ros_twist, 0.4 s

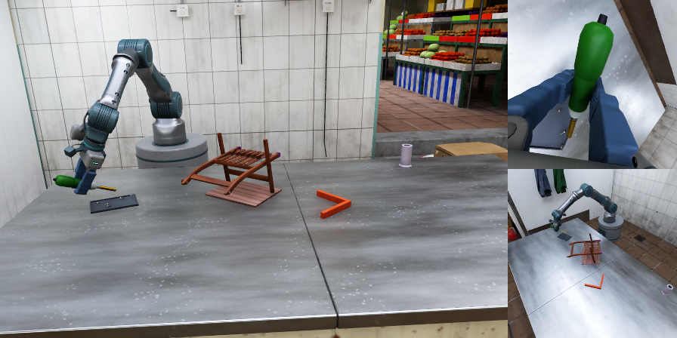R 678 -198 80, -5 -47 -88, -81 -49 31, 25. Base. Camera 1924 324 534, -95 3 -32, 5 100 -3

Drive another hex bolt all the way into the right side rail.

twist: {linear: {x: -0.145, y: -0.079, z: 0.007}, angular: {x: 0.02, y: 0.01, z: -1.15}}
gripper: {position: 0.000}
cmd_vel: {linear: {x: 0.000, y: 0.000}, angular: {z: 0.000}}
